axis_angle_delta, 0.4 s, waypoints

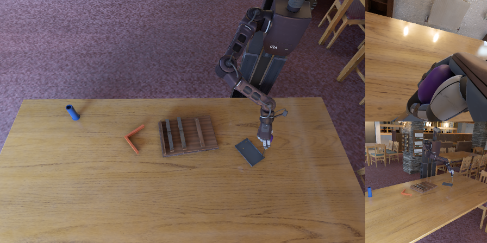R 576 19 169, 9 36 -93, 98 -20 1, 22, tips 13 21 104, 20 54 104, 5 57 104, -8 36 47, -18 35 43. Base. Camera 1162 -314 1180, -52 -9 -85, -21 98 2

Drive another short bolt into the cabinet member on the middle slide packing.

position: -0.7 -2.4 -0.2; rotation: 0.33 0.14 -0.93 28.4; gripper: 0.7; thumb: 0.1 1.5 -0.4; index: -0.1 -0.5 -0.2; middle: 0.0 -0.8 -0.3; ring: 0.0 -0.1 0.0; little: 0.0 0.0 0.0
base: 0.0 0.0 0.0
